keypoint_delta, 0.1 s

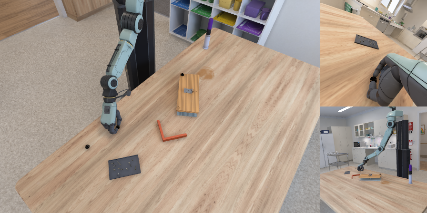R -238 947 611, 15 99 -3, -25 1 -97, 7, tips 22 37 128, 24 74 130, 8 52 87, -13 49 77. Base. Camera 945, 0 78 63, 100 0 0

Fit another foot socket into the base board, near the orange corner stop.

R500490500499500495501500504t500502500i500498500m500500496r500500497 B500500500
